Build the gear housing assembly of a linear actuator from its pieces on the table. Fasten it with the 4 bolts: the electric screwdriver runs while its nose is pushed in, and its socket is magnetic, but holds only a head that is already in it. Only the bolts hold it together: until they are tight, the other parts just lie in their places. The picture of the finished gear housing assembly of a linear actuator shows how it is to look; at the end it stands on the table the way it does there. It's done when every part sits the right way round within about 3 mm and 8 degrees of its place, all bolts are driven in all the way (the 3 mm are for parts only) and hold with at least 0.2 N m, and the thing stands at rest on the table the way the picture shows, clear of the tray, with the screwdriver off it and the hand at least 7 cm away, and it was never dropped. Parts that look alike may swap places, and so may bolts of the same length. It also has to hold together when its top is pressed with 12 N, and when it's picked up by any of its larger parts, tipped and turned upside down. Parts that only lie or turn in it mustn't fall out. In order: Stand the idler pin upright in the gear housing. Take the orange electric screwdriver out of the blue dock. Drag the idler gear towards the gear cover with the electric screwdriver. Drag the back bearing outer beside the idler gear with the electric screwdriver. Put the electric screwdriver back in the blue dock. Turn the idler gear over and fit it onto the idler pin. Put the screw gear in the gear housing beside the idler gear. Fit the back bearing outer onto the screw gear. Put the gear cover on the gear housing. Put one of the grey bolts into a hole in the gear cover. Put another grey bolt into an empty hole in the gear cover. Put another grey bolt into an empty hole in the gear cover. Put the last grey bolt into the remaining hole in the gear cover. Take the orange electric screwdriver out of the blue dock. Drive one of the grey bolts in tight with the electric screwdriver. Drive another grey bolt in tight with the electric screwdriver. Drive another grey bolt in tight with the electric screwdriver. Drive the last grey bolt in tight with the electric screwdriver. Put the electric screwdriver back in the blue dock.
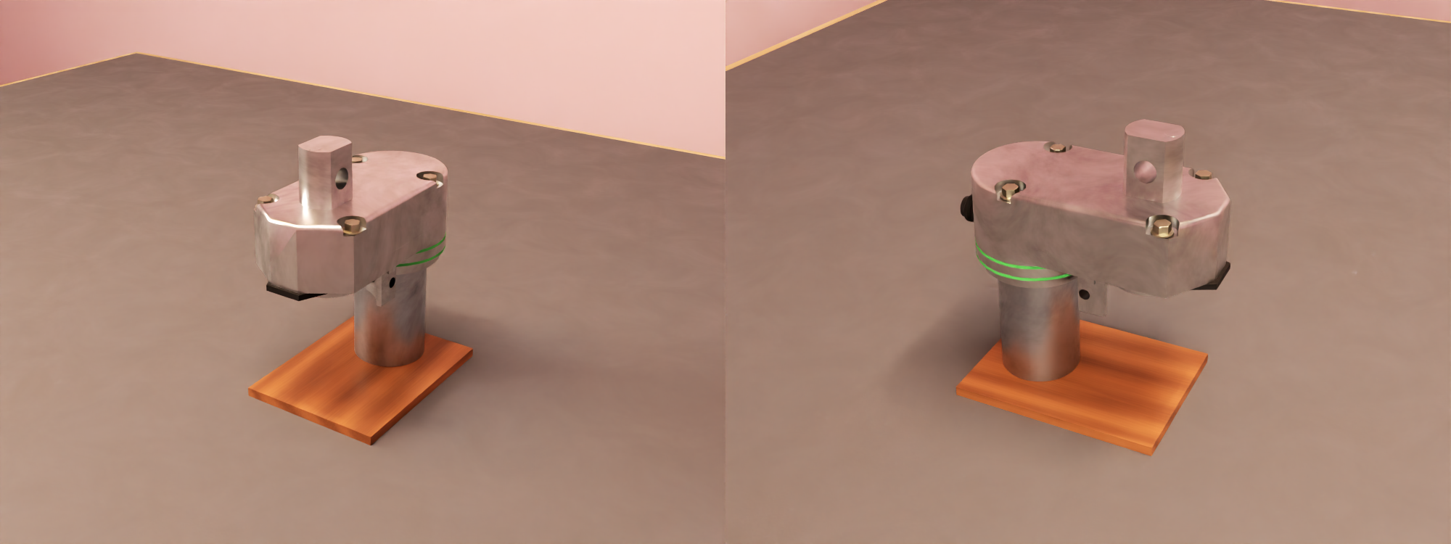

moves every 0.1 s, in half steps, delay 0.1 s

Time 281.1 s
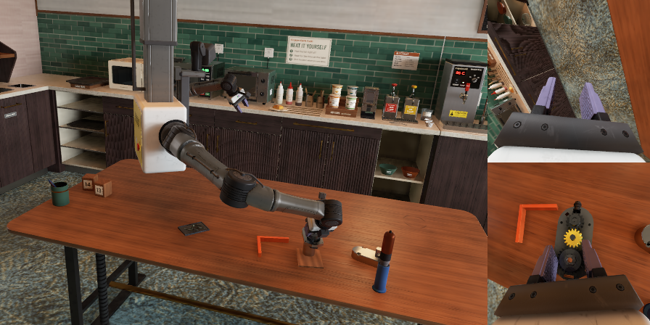C519 R579685595484575565598501522048e506631559 L509619825547582534433558453043e414608835

hold
hold
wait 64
R500494500
R500482500
R500466500
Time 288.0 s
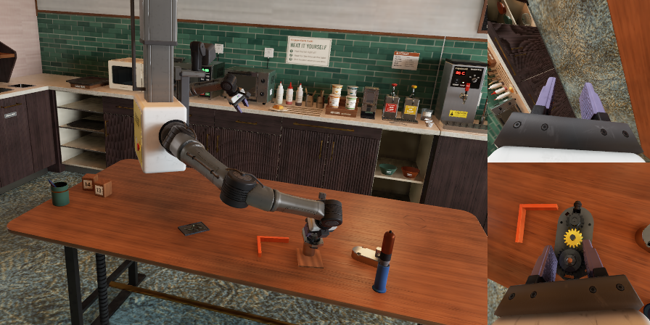C519 R579685595484575565597501522045e506631559 L509619825547582534433558453043e414608835

R500452500
R497444499
R498442501
R500450500
R502464499
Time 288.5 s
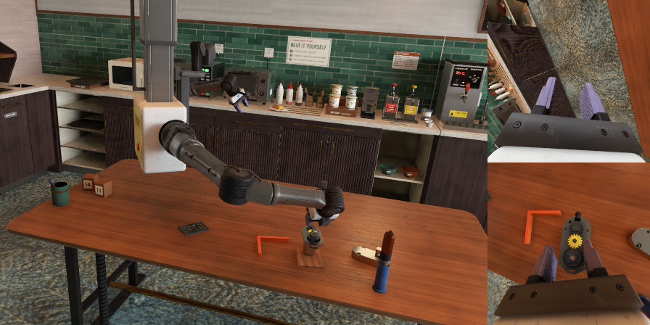C519 R578673595484575565598501522045e504627557 L509619825547582534433558453043e414608835

R500478500
R501490502
R501496502
hold
hold
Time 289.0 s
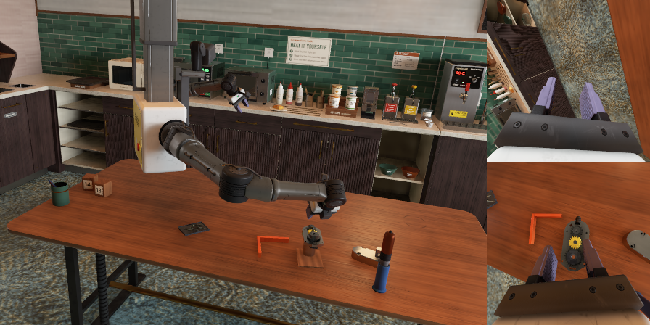C519 R578667595484575565597501522045e504626557 L509619825547582534433558453043e414608835

hold
B499500502
B498498511
B496494527
R500500500 B494491544
B491489557
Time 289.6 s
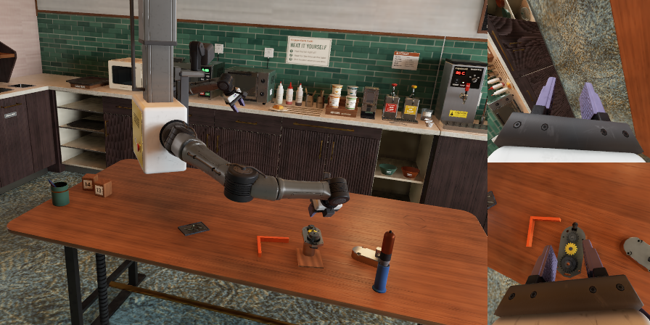C519 R582667601481575564596501527045e508626558 L501619828545582536436558450043e409608834

B489488566
B488487570
B488488568
B489490562
B491492550
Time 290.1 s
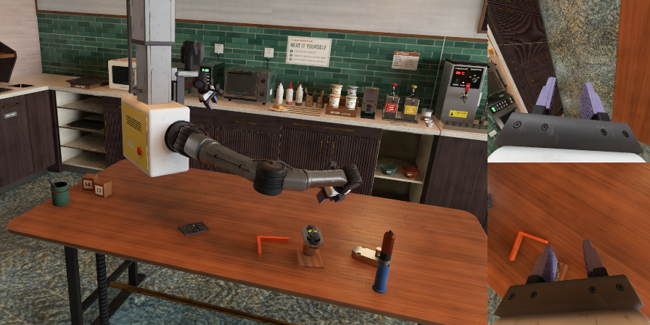C519 R594667634466575557587501550045e532626575 L461619835536581546449558436043e371608819

B493495536
L500500500 B496498519
hold
hold
hold
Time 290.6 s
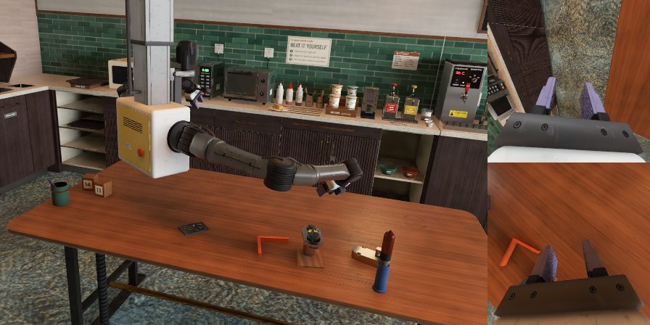C519 R596667648461575554582501557045e542626585 L445619835531581549455558432043e353608809

hold
hold
hold
hold
hold
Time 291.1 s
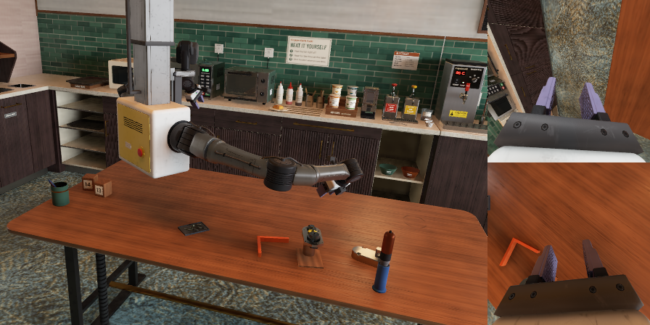C519 R596667648461575554582501557045e541626584 L445619835531582549455558432043e354608809

hold
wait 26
R503504497496504502500
R509510492488514503500
R520520485480524504505
R529530477473536507500
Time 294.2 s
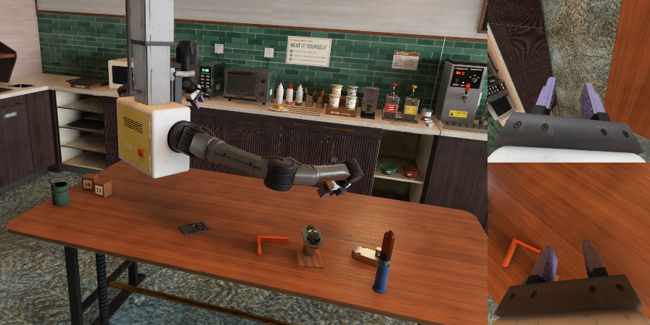C519 R598669647464577552586506551045e541626584 L445619835531582549455558432043e354608809

R534536473469542509508
R533538471466546508500
R533536471467548505508
R533534471471548504500
R531532471473548503506
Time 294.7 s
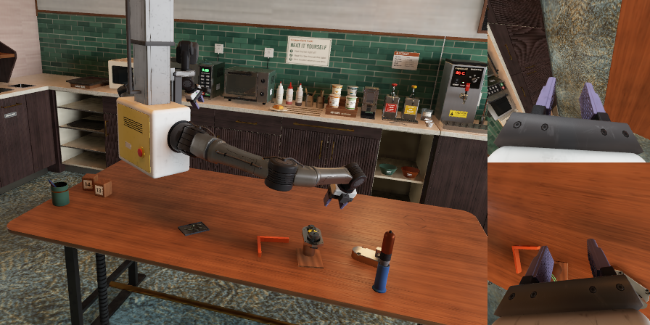C519 R606678639477588541597521510059e542626586 L445619835531582549455558432043e354608809

R531530471474550500500
R531526471476552499505
R530524472477552497500
R530522472479552496506
R531520471481552495500
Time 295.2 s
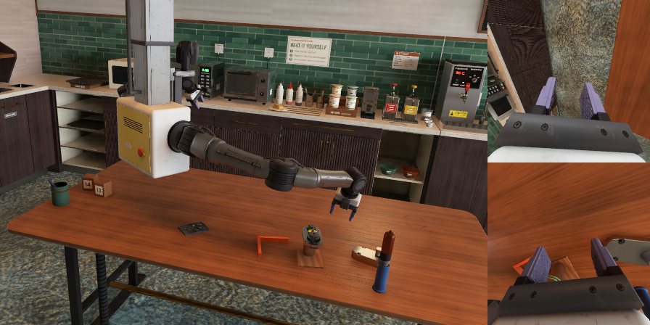C519 R614685632492596527590518461074e543627587 L445619835531582549455558432043e354608809

R531518470482552494505
R531518470483552492500
R530516468485554489506
R531516470486554488500
R530514468488554488500
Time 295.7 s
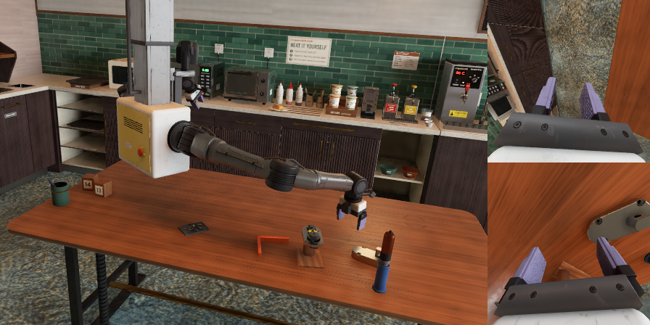C519 R622690624508599511561504421087e543628588 L445619835531582549455558432043e354608809

R530514468489554485500
R530512468490554482500
R530510468492552482500
R532508467496552480505
R533508464497552477500
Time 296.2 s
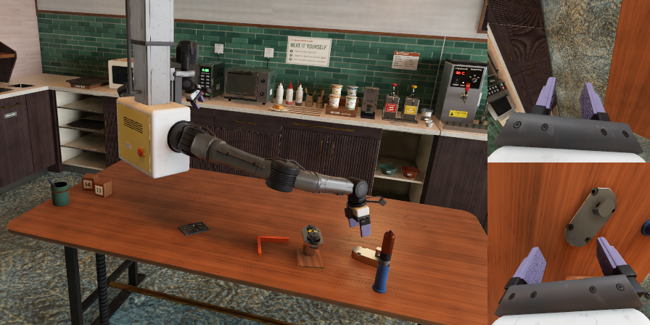C519 R630693616524597495516491402087e544629590 L445619835531582549455558432043e354608809

R534506462497550477500e505500511
R534506462498550475500
R535510464502550473497
R531522465503548471500
R524532470504544472500
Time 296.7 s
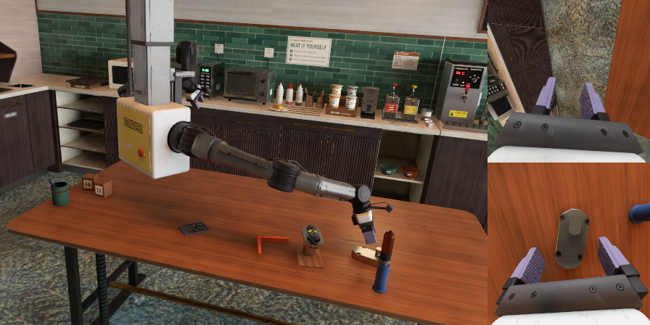C519 R640696606539590479468492406090e546631593 L445619835531582549455558432043e354608809

R516540480502540475500
R509540490502528480500
R504532498502514488500
R499522498
hold
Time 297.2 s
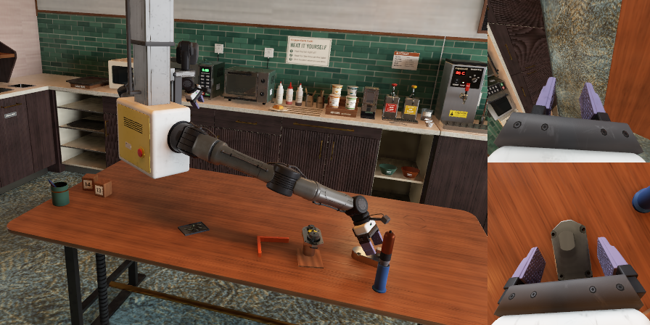C519 R643705602547583470444502417089e547637598 L445619835531582549455558432043e354608809

hold
hold
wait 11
R500506500
R500516500
R501524502
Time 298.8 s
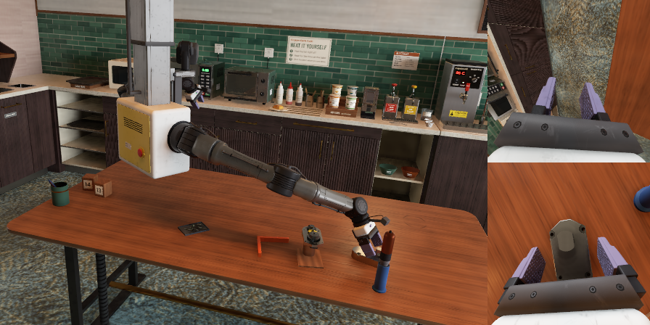C519 R643707602547583470444502417089e547637599 L445619835531582549455558432043e354608809

R500530500
R502528499
R502524499
R500516500
hold
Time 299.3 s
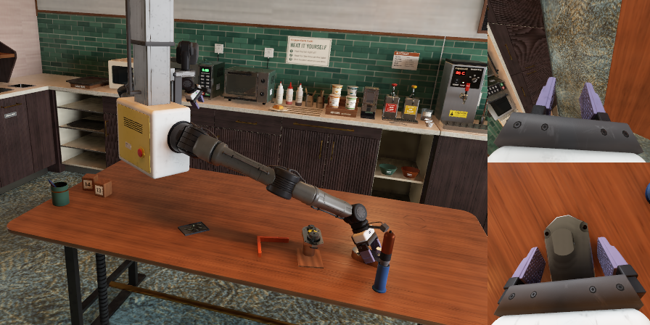C519 R643713602547583470444501417089e547642603 L445619835531582549455558432043e354608809

hold
R502498499498500501460
R500500500498500501460
R500500500500500500460
hold
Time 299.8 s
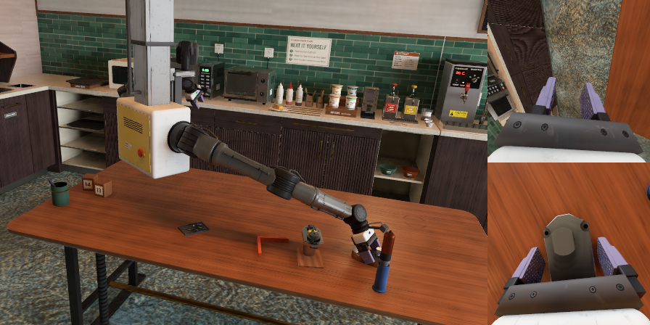C519 R643714602547583469444501417089e547642604 L445619835531582549455558432043e354608809

R500500500500500500460
R500500500500500500460
R501500502500500500460
R500500500500500500490
R501500502500500500490
R501500502500500500490
hold
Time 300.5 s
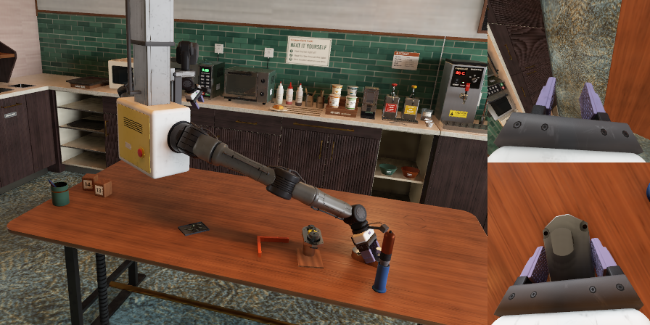C519 R643714602547583469444501417070e547642604 L445619835531582549455558432043e354608809

R500500500
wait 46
R500496500
R502486499
R502474499
R502464499
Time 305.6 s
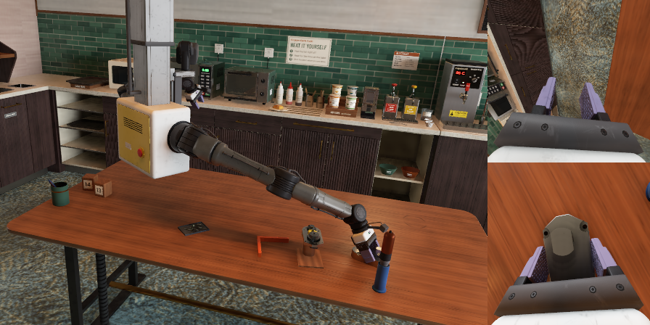C519 R643713602547583469444501417070e547642604 L445619835531582549455558432043e354608809

R500466500
R500474500
R501484502
hold
hold
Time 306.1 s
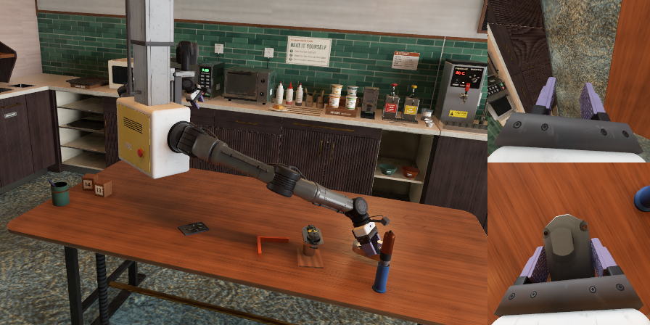C519 R643706602547583469444501417070e547638600 L445619835531582549455558432043e354608809

hold
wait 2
R502496499 L500498500
R502490499e501490502 L500494500
R500482500 L502484499
R501472502e500472500 L502474499e500472500
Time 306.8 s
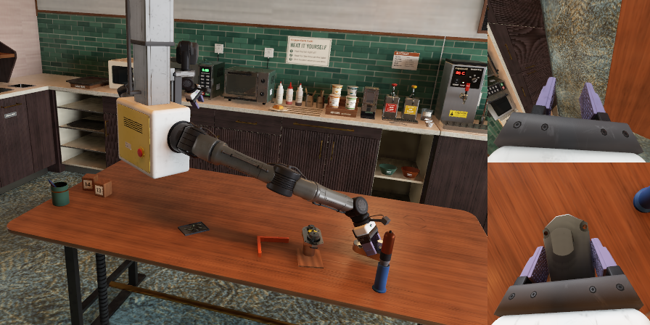C519 R643705602547583469444501417070e547637600 L445619835531582549455558432043e354607809

R502464499e501462502 L502466499e500462500
R502452499e502452504 L500454500e497452499
R501448502e501448502 L500450500e500448500
R500440500e500440500 L500442500e500440500
R500434500e498434501 L502436499e500434500
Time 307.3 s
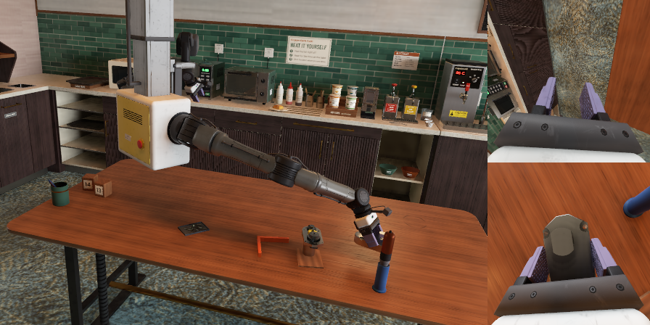C519 R643695602547583469444501417070e547627600 L445609835531582549455558432043e354597809

R500428500e497430503 L502432499e501430502
R501424502e496428506 L501426502e499426503
R500422500e495426509 L501424502e499424503
R499422498e494424511 L500422500e498422505
R499422498e493424514 L499424498e499422507
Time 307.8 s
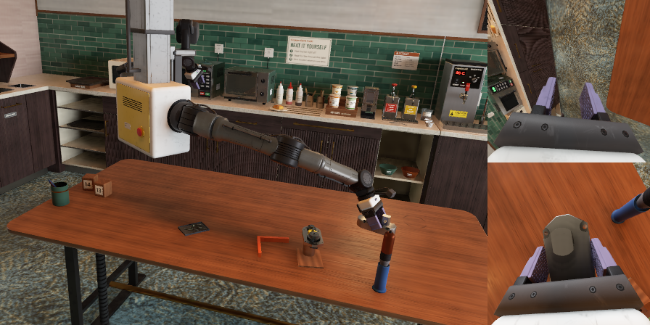C519 R643677603547583469444501417070e548608598 L445590836531581549455558432043e354578808

R500422500e491428515 L500426500e498422510
R500424500e492432517 L500428500e498424512
R500430500e490436517 L500432500e497428514
R498436501e488442518 L500438500e498432516
R498442501e488450518 L502446499e497438519
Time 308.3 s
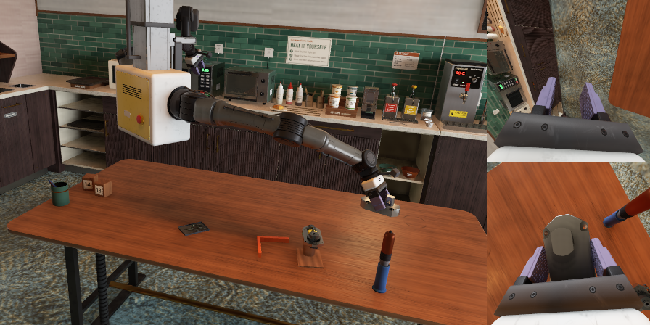C519 R643657602547583469444500417070e548588598 L445570835531582549455558432043e354559807

R499448498e488456518 L500452500e497446519
R499456498e489466520 L500460500e495454519
R498466501e488476518 L500468500e495462519
R498476501e488484518 L500478500e497472519
R499486498e488494518 L500490500e496484517
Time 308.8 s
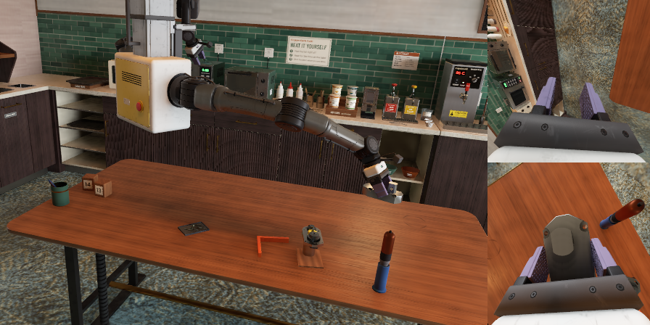C519 R643645602547583469444500417070e548576598 L445558835531581549455558432043e354547807

R499494498e490500517 Le497492514
Re491502515
Re492502512 Le499500509
hold
hold
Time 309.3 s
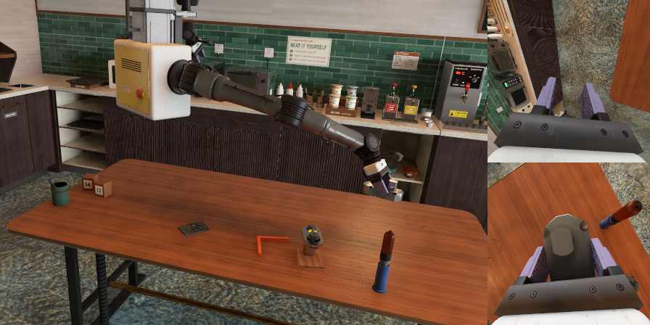C519 R643644602547583469444501417070e547575599 L445557835531581549455558432043e354544809

hold
hold
hold
hold
hold
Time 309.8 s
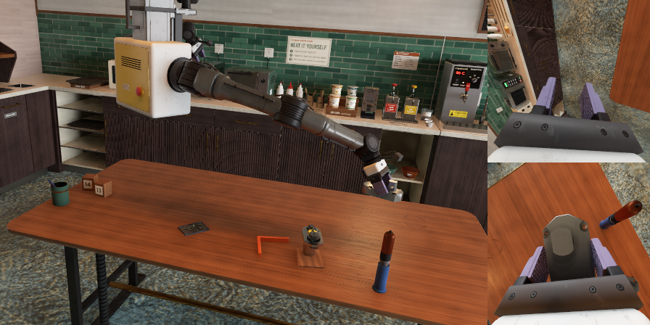C519 R643644602547583469444501417070e547575600 L445557835531582549455558432043e354545809

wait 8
R495502498502502499500
R486514493503510501500
R474530485503522503500
R461544480504536505500
R450552475504546505500
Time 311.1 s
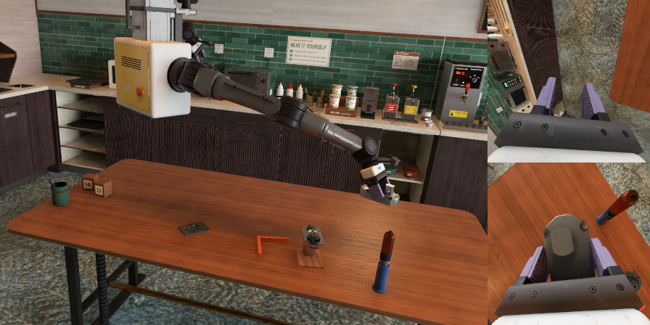C519 R639648600542584466435502424070e547576599 L445557835531582549455558432043e354545809

R447554473504552505500
R447550473503554503500
R446546475501554502500
R445546478498554501500
R443548479494554501500
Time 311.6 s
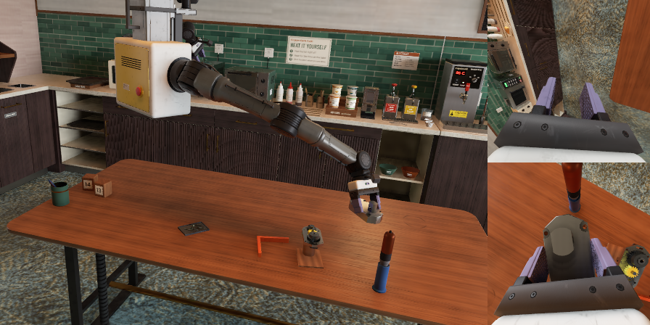C519 R625662593520586453407501463070e546582601 L445557835531582549455558432043e354545809

R446548480494550501500
R451544482493542499500
R463536483495532498500
R473524488496522500500
R486512493497512499500
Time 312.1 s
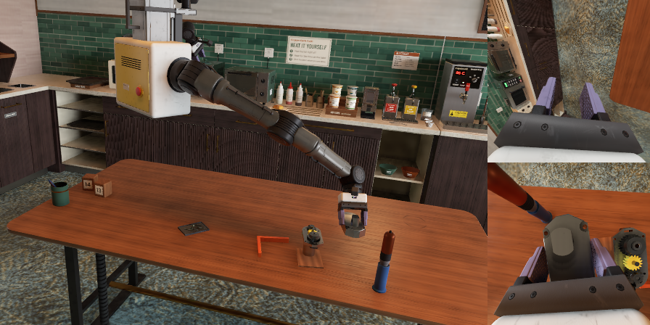C519 R613674588501583444400501501070e544590605 L445557835531582549455558432043e354545809

hold
hold
hold
R500498500
hold
hold
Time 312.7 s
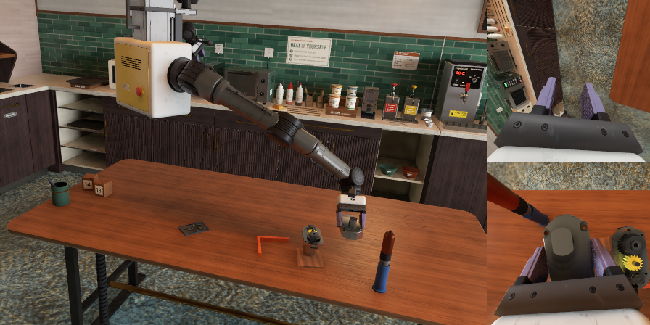C519 R611675588499582443400502504070e544592606 L445557835531582549455558432043e354545809

hold
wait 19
R493496503
R479494507
R461494510
R443494513
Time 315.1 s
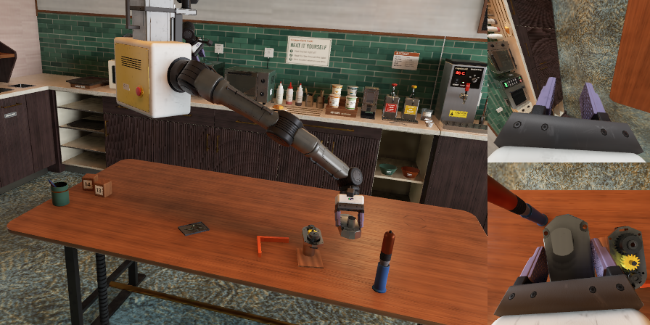C519 R609675588499582443400502504070e544590602 L445557835531582549455558432043e354545809

R433496517
R431498516
R430498519
R430498519
R433502517
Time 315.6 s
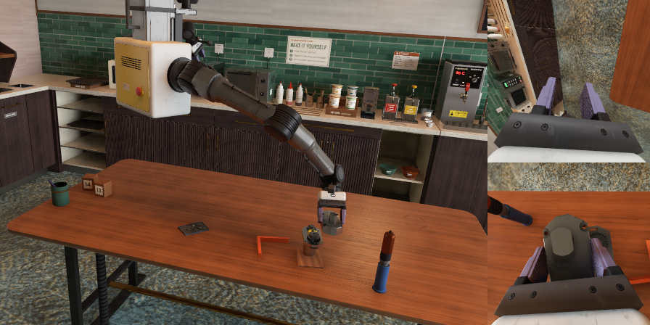C519 R592674593500582443400502504070e540581588 L445557835531582549455558432043e354545809

R443510515
R463516511501500502500
R481524506
R494524502
R500522500
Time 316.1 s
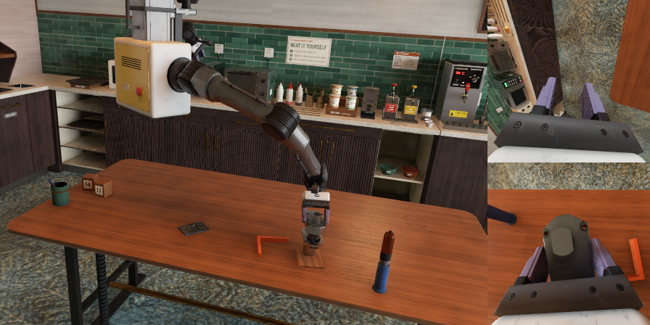C519 R580677596499582443400501504070e538580584 L445557835531582549455558432043e354545809

R500512500
R500504500
hold
hold
hold
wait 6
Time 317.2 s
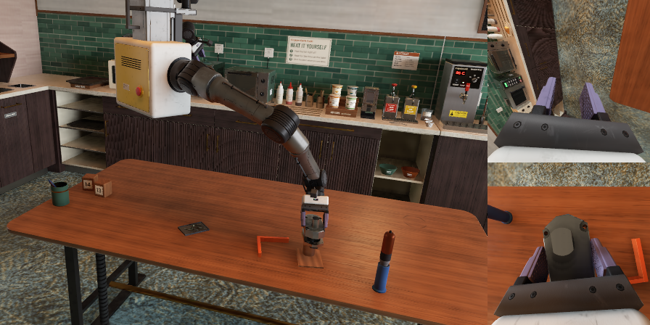C519 R580681596499582443400501504070e538582586 L445557835531582549455558432043e354545809

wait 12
R503500501
hold
R503498501
R502492499
hold
R500502500
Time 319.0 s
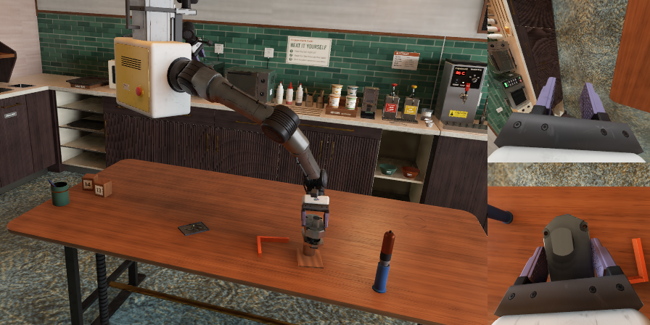C519 R580680596499582443400501504070e538582586 L445557835531582549455558432043e354545809

R500510500
R498512501
R500508500
R502506499
R502504499
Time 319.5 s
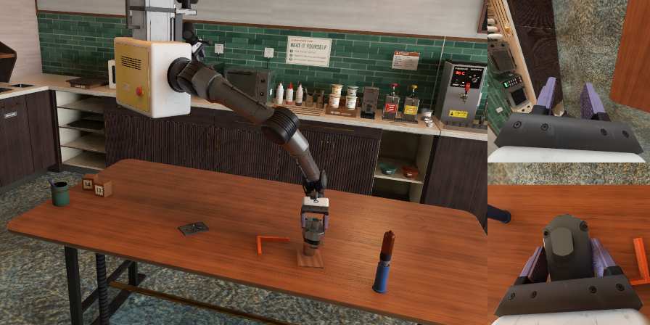C519 R580683596499582443400501504070e538584587 L445557835531582549455558432043e354545809

hold
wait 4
R500498500500502500500
R500500500e504496505
R500502500
R503504501502500499500
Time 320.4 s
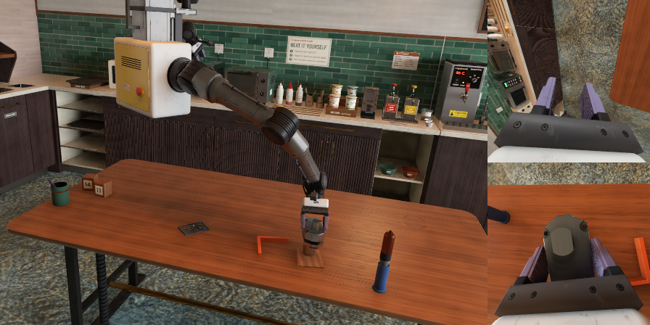C519 R580684596498582443400501505070e539584588 L445557835531582549455558432043e354545809

hold
R500502500
R501502502
R501504502
R502504499
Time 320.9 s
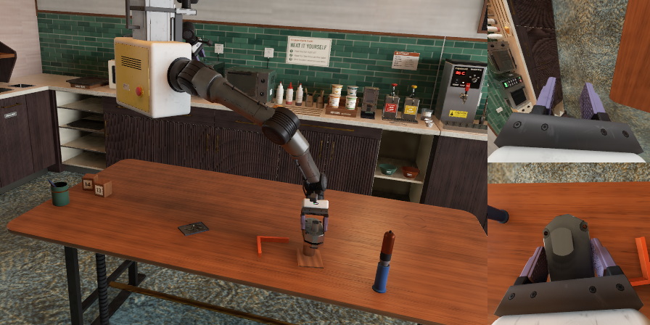C519 R580685596498583444400501505070e539585588 L445557835531582549455558432043e354545809

R502502499
R500502500
R500502500
R500502500
R502502499
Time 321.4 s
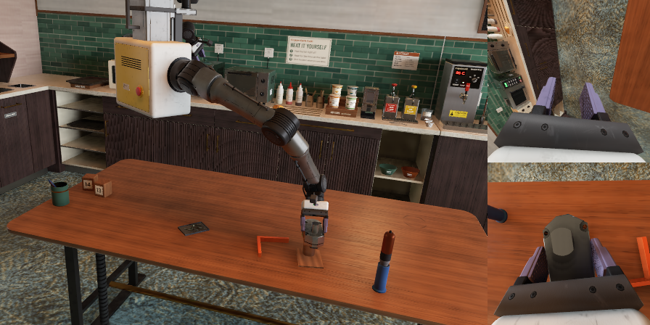C519 R580686596498583444400501505070e539585589 L445557835531582549455558432043e354545809

R502502499
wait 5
R500500500500500500514
R500500500500500500510
hold
hold
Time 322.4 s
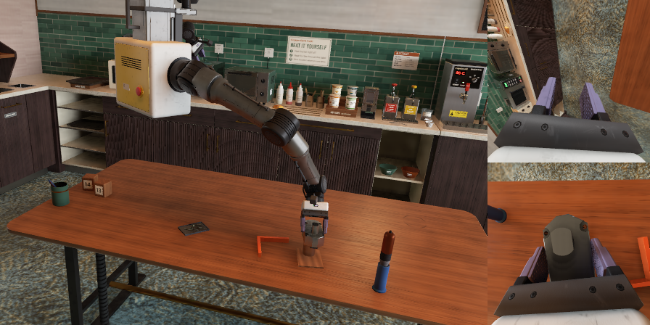C519 R580687596498583444400501505070e539586589 L445557835531582549455558432043e354545809

hold
hold
hold
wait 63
R500490500
R500478500
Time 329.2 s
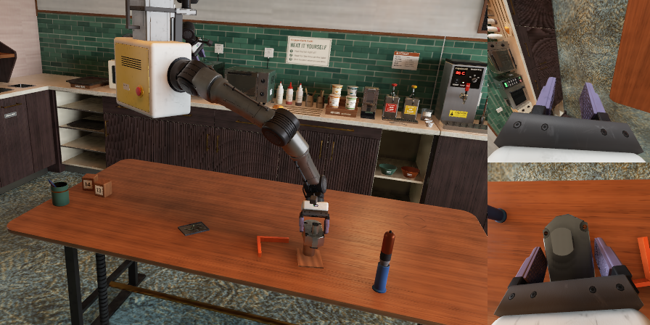C519 R580687596498583444400501505080e539586589 L445557835531582549455558432043e354545809

R500464500
R500456500
R500446500
R502438499
R501440497
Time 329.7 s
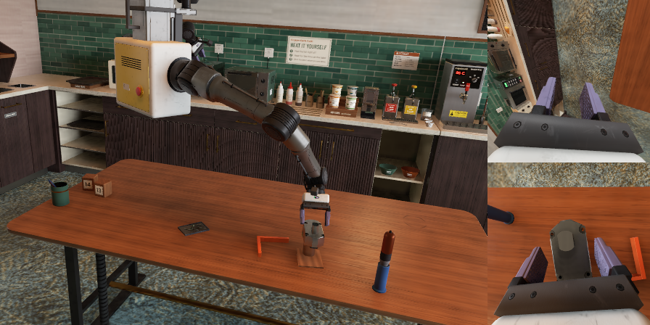C519 R580677596498583444400501505080e538579584 L445557835531582549455558432043e354545809

R500446500
R500460500
R500474500
R500486500
hold
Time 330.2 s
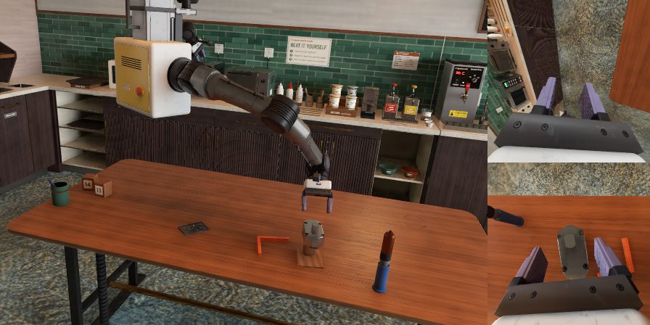C519 R580665596498583444400501505080e536572579 L445557835531582549455558432043e354545809

hold
hold
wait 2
B495497505
B485490516
B472482529
